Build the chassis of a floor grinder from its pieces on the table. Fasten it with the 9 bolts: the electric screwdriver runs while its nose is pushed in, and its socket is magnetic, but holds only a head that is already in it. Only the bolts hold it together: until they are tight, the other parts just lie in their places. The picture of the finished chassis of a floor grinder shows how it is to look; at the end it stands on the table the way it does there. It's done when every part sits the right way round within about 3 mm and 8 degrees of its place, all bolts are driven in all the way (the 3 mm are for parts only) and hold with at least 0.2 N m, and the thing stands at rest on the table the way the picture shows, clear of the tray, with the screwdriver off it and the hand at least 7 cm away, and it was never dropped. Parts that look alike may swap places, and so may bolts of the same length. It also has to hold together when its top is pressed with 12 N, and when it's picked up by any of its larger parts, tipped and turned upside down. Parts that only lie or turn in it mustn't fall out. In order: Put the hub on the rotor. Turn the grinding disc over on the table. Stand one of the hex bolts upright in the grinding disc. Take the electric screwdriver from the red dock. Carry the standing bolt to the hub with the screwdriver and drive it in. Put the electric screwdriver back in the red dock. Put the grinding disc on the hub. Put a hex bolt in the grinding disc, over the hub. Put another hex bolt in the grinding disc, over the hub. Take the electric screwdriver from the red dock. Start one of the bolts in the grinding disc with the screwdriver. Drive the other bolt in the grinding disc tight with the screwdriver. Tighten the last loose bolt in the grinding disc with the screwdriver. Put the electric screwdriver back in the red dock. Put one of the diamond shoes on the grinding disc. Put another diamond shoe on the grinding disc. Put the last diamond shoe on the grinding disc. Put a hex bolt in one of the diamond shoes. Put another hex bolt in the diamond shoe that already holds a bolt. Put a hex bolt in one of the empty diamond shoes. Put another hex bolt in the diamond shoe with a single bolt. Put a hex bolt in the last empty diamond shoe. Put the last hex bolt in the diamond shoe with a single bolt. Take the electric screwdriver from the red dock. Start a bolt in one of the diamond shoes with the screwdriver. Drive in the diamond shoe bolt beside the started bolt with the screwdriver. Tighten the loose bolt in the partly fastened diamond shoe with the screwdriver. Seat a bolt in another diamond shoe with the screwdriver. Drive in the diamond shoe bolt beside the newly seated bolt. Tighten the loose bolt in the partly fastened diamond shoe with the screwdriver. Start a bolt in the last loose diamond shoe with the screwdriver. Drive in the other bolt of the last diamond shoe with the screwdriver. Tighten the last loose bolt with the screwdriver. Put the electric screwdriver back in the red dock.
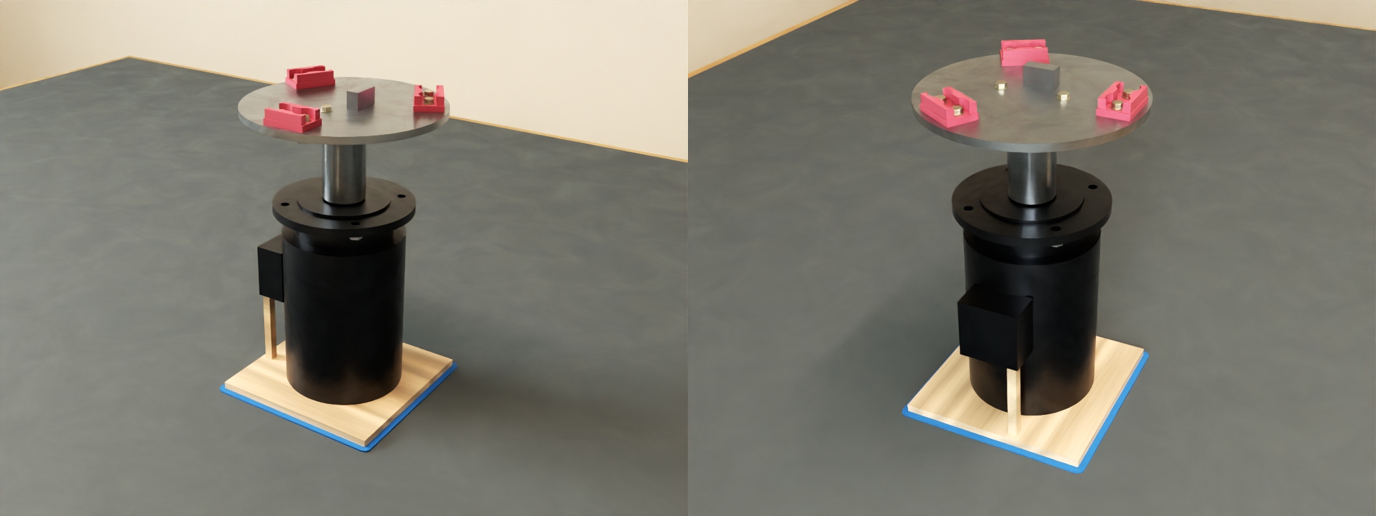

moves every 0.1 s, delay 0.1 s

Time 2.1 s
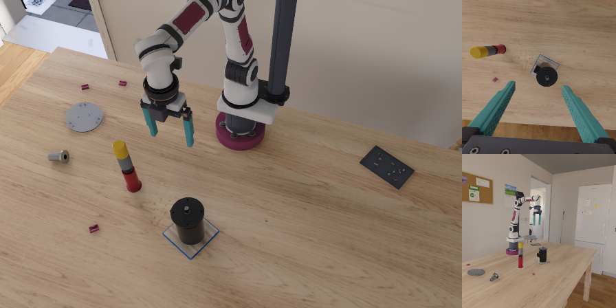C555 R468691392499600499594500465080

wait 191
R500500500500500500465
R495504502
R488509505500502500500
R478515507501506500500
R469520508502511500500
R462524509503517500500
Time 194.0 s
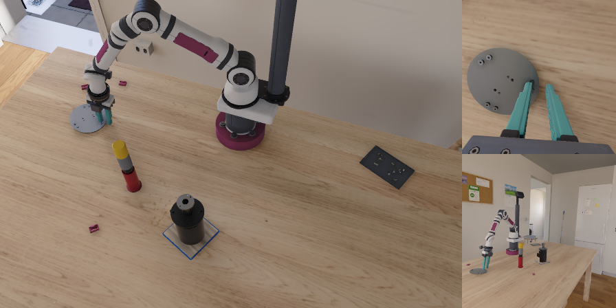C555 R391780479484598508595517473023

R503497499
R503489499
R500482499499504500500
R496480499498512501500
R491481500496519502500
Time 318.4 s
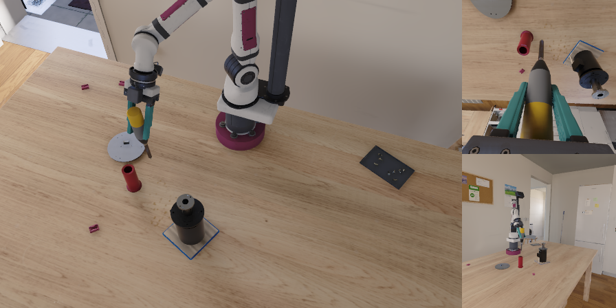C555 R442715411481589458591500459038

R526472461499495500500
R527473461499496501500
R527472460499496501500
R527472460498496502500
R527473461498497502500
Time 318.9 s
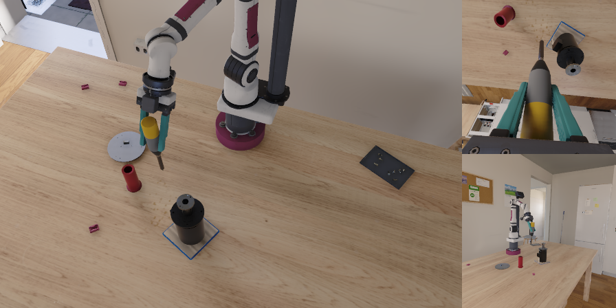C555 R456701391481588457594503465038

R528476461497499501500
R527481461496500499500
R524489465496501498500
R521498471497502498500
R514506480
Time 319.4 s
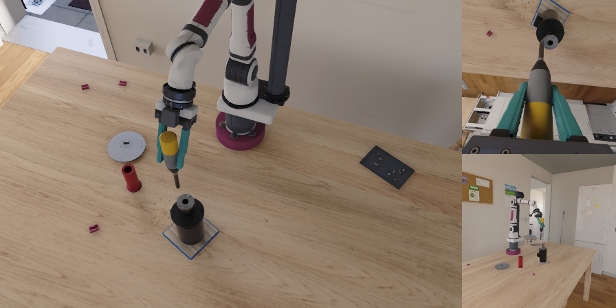C555 R470694373481587454593502464038

R506511490
R502510497499500499500
R500505500
hold
hold
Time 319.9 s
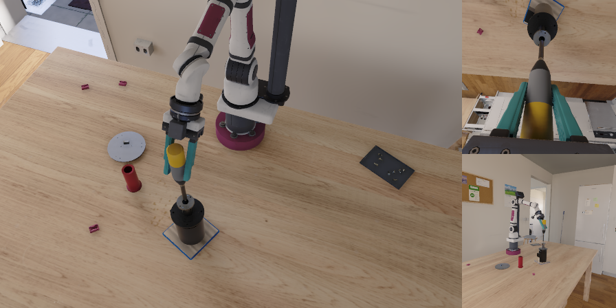C555 R471698371481586453593500463038

hold
hold
hold
hold
hold
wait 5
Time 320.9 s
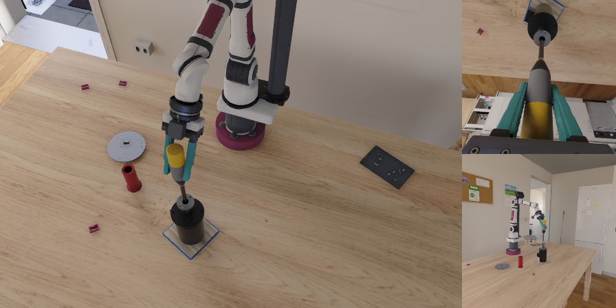C555 R471698370481586453593500463038

hold
hold
hold
hold
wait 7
R500501500
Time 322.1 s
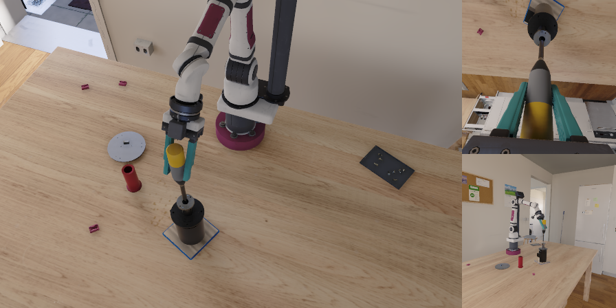C555 R471698370481586453593500463038

R500503500
R500506500
R500508500
R500509500
R500508500
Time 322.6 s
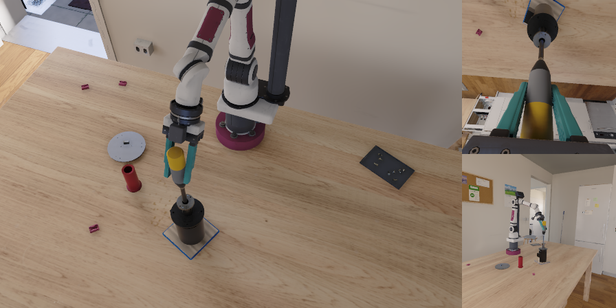C555 R471702370481586453593500463038

R500508501
R501507501
R500506500
R500505500
R500503500
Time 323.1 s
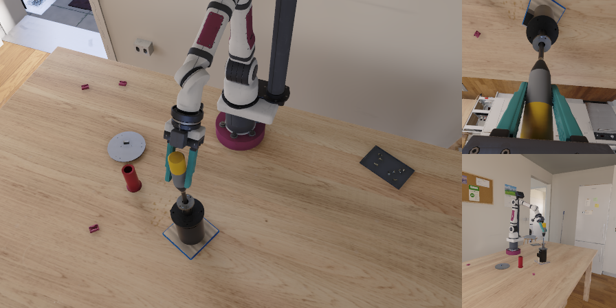C555 R471706370481586453593500463038

R500501500
hold
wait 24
R501500501
hold
R500501500
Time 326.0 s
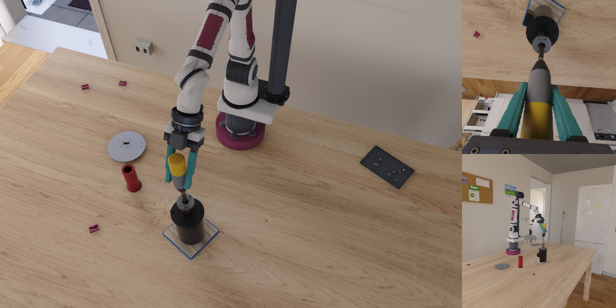C555 R471707370481586453593500463038

R500501500
R500501501
hold
hold
hold
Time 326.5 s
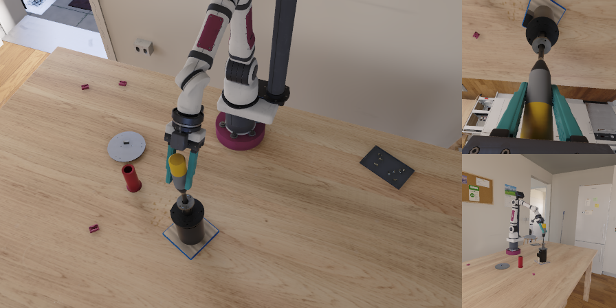C555 R471708370481586453593500463038

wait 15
R500500500
R500501500
R501502500
R501502501
R500502500
R500501500
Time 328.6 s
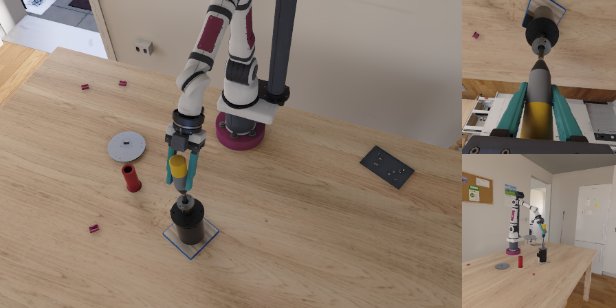C555 R471709370481586453593500463038

R500502500
hold
R500502500
hold
hold
hold
hold
R500501500
hold
hold
R500501500
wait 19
R500502500
R500503500
hold
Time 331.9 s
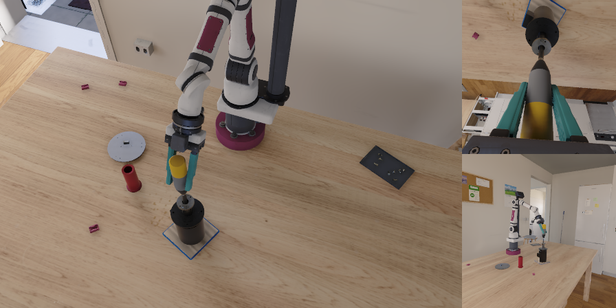C555 R471709370481586453593500463038

R500503500
hold
hold
R500503500
hold
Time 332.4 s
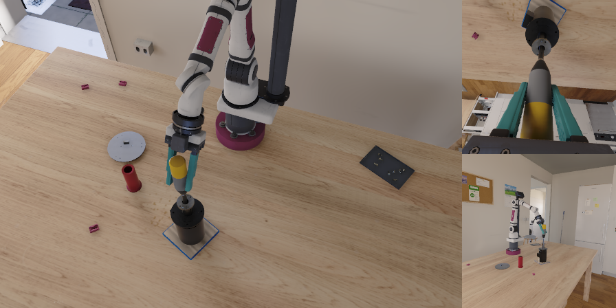C555 R471710370481586453593500463038

R500503500
R500503500
hold
R500503500
hold
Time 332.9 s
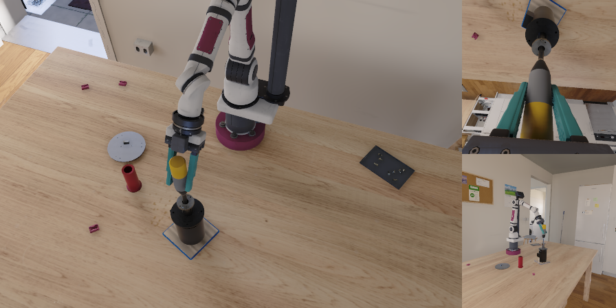C555 R471710370481586453593500464038

R500504500
hold
hold
hold
hold
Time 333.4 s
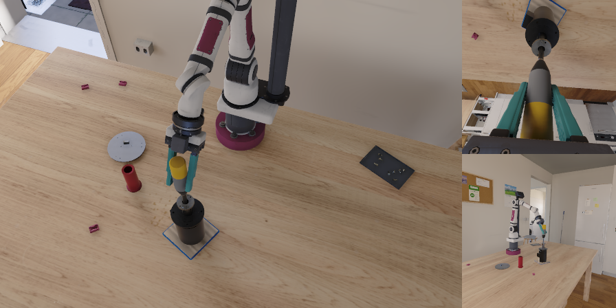C555 R471710370481586453593500464038

hold
R500503500
hold
hold
R500504500
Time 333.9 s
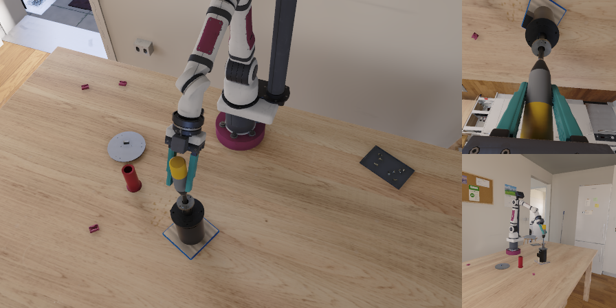C555 R471710370481586453593500464038

hold
R500503500
hold
hold
hold
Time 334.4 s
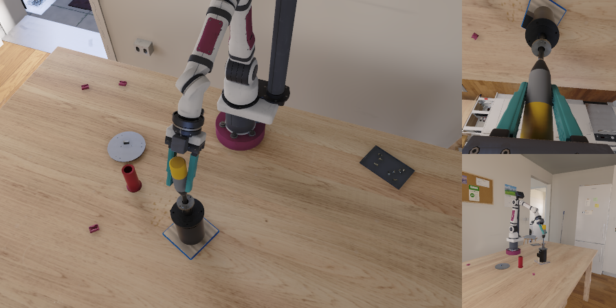C555 R471710370481586453593500464038

R500504500
hold
R500503500
hold
hold
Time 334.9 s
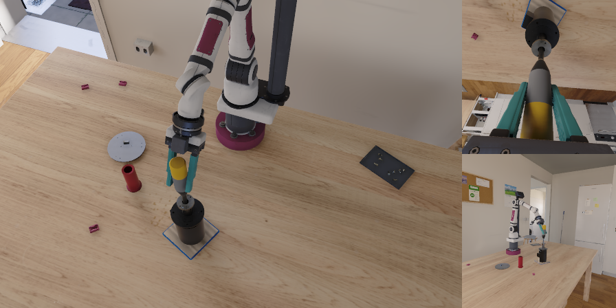C555 R471711370481586453593500464038

hold
hold
R500504500
hold
R500503500
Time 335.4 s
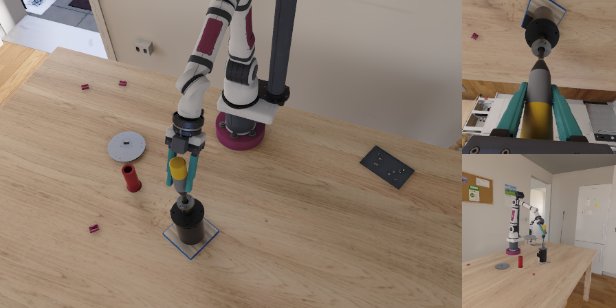C555 R471711370481586453593500464038

hold
hold
hold
hold
R500504500
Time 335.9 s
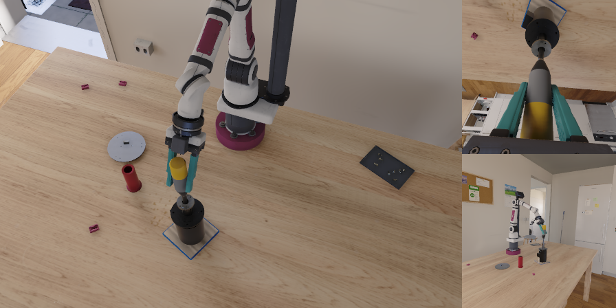C555 R471711370481586453593500464038

R500503500
R500500500
R500499500
R500501500
R500503500
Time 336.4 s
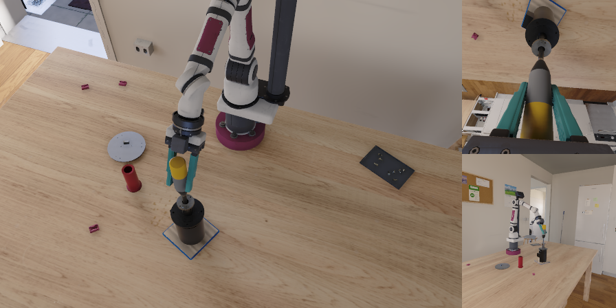C555 R471710370481586453593500464038

R500504500
hold
hold
hold
hold
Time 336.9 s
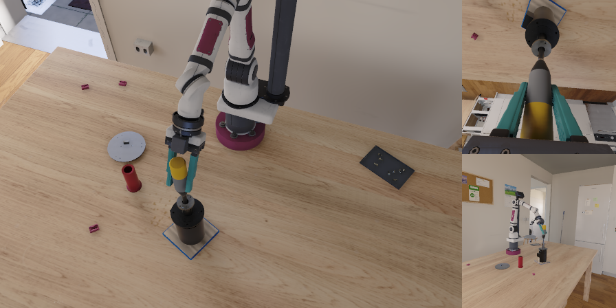C555 R471711370481586453593500464038

hold
hold
hold
hold
hold
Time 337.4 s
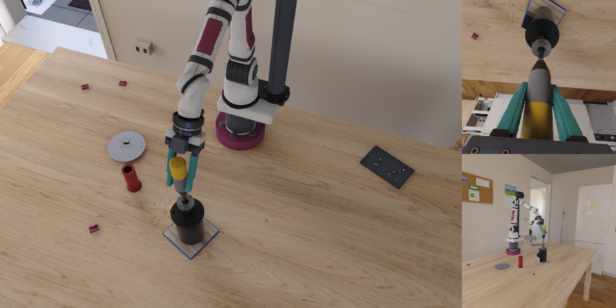C555 R471711370481586453593500464038

hold
hold
hold
hold
hold
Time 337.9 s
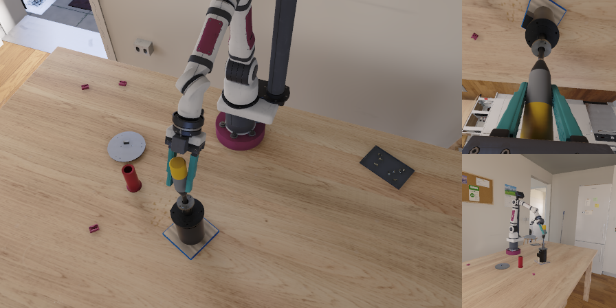C555 R471711370481586453593500464038

hold
hold
hold
hold
hold
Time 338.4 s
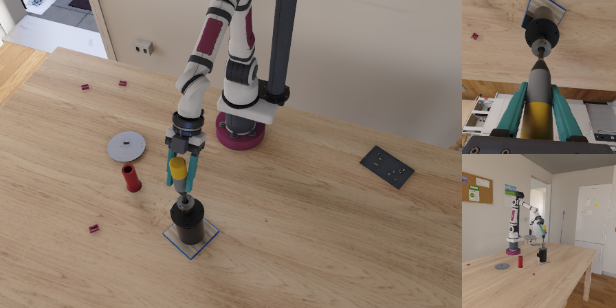C555 R471711370481586453593500464038

hold
hold
hold
hold
hold
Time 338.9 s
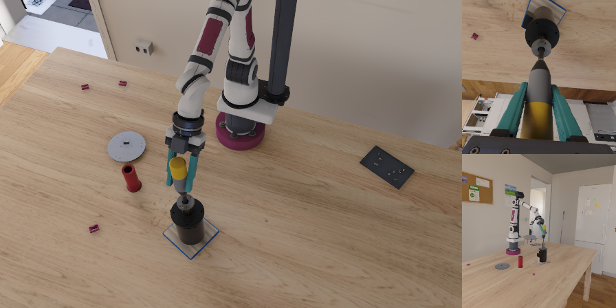C555 R471711370481586453593500464038

hold
hold
hold
hold
hold
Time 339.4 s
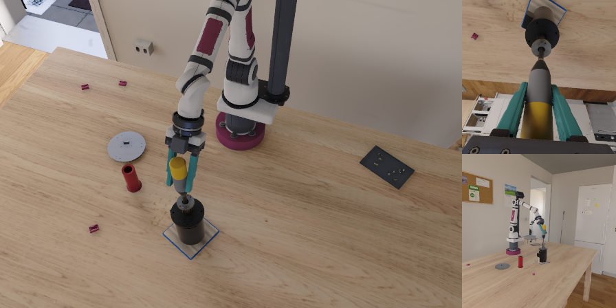C555 R471711370481586453593500464038

hold
hold
hold
hold
hold
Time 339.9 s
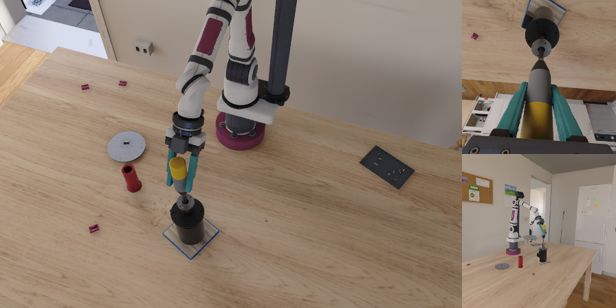C555 R471711370481586453593500464038

hold
hold
hold
hold
hold
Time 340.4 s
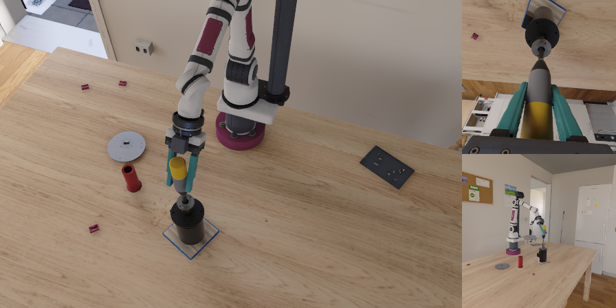C555 R471711370481586453593500464038

hold
hold
hold
hold
hold
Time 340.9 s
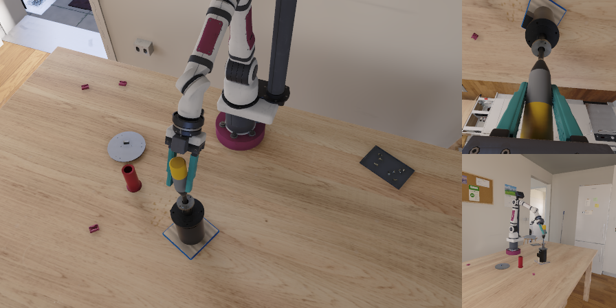C555 R471711370481586453593500464038

hold
hold
hold
hold
hold
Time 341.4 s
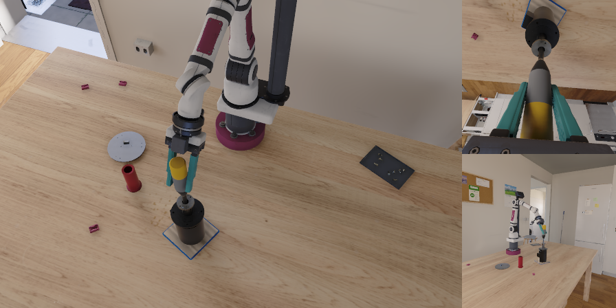C555 R471711370481586453593500464038

hold
hold
hold
hold
hold
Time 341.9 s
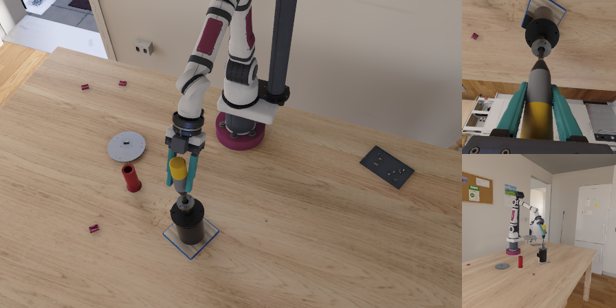C555 R471711370481586453593500464038

hold
hold
hold
hold
hold
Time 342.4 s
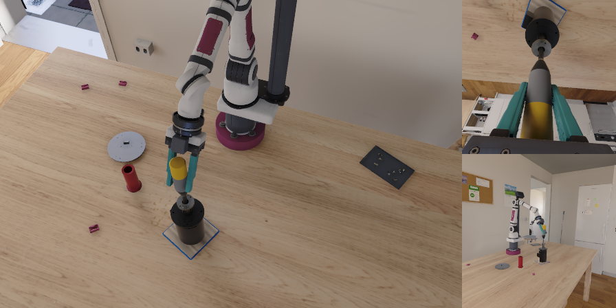C555 R471711370481586453593500464038

hold
hold
hold
hold
hold
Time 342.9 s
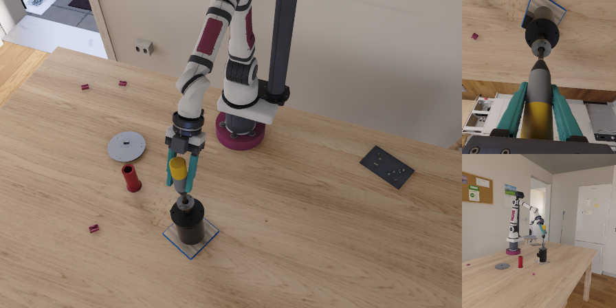C555 R471711370481586453593500464038

hold
hold
hold
hold
hold
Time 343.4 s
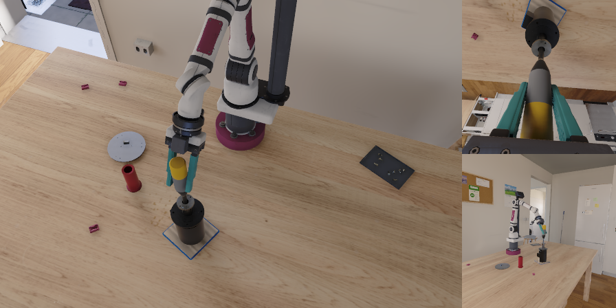C555 R471711370481586453593500464038

hold
hold
hold
hold
hold
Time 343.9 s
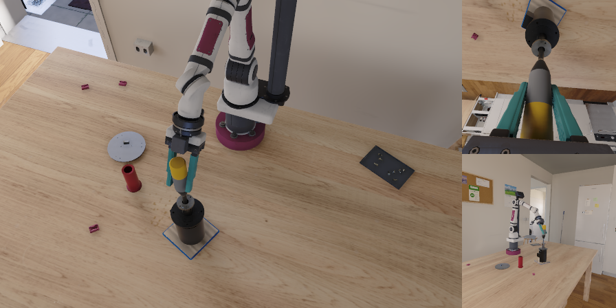C555 R471711370481586453593500464038

hold
hold
hold
hold
hold
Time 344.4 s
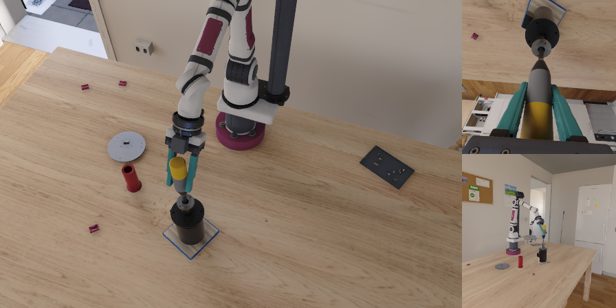C555 R471711370481586453593500464038

hold
hold
hold
hold
hold
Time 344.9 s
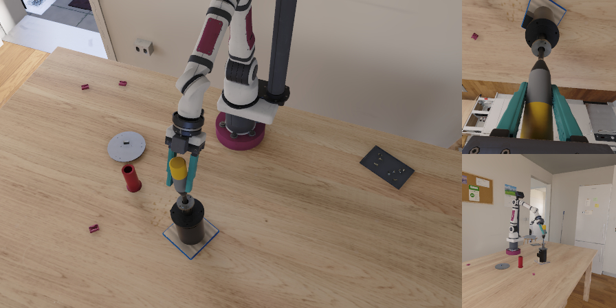C555 R471711370481586453593500464038

hold
hold
hold
hold
hold
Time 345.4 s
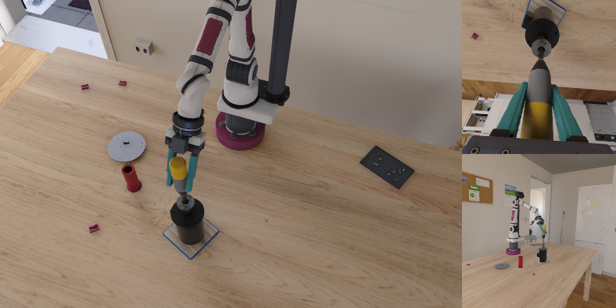C555 R471711370481586453593500464038

hold
R500501500
R500498500
R500492500
R499484501
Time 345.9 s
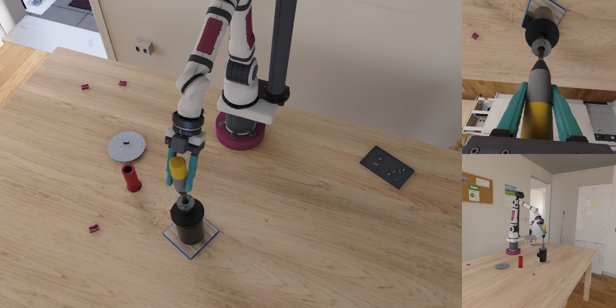C555 R471710370481586453593500464038

R495471504500502501500
R489466509501506502500
R475478520502514502500
R462496530503522503500
R458512535501526501500
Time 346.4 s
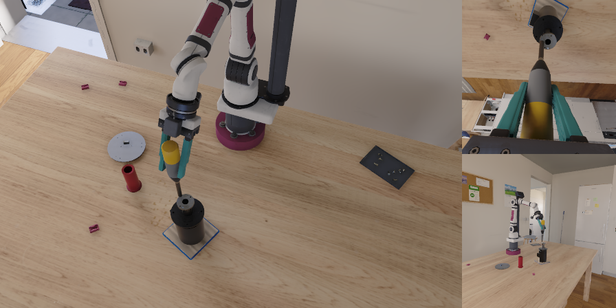C555 R464699376474587457587502451037

R458517537501528500500
R459518537501529500500
R459519537501529500500
R460520537501529500500
R461520537500528501500
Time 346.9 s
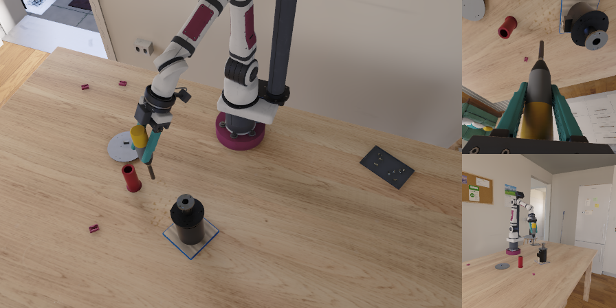C555 R441708395458587476553502415038

R461521537499528501500
R462522537499527501500
R469528531499523502500
R477536523499517502500
R488542513500510501500
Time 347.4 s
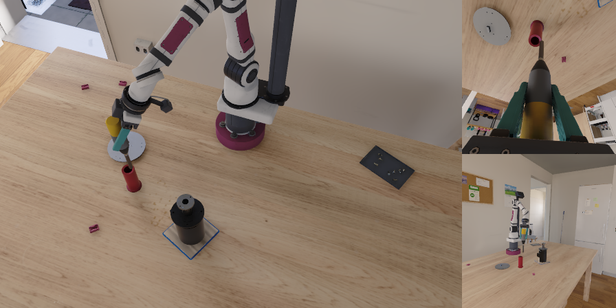C555 R423722413450586495510500401038

R496546505
R501542501
R502536500
R502526500
R501517500
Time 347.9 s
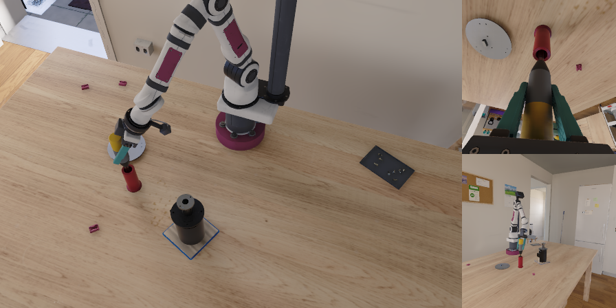C555 R420742415449586498504501400038

R501509500
R501503500
hold
hold
hold
hold
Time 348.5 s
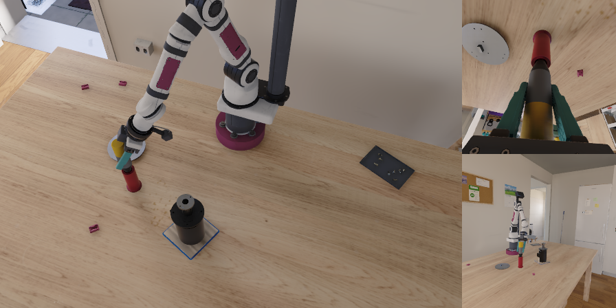C555 R420747415449586498505501400038

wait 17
R500500500
R501503500
R501505500
R501505499
R500504499500500500519
R500502500
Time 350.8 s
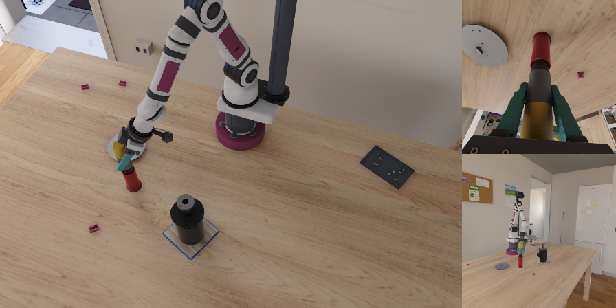C555 R421749415449586499504501400038

hold
hold
hold
hold
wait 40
R502499500
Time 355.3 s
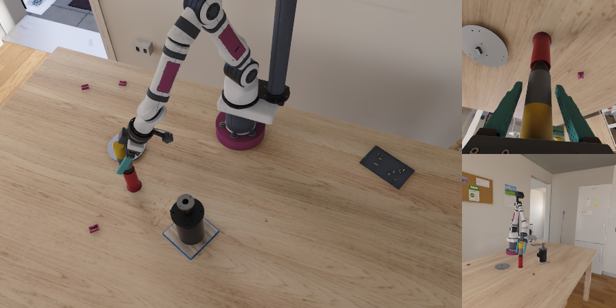C555 R421749415449586498505501400057

R506497500
R512494501
R519491501
R528487502500500499500
R533487507500499497500
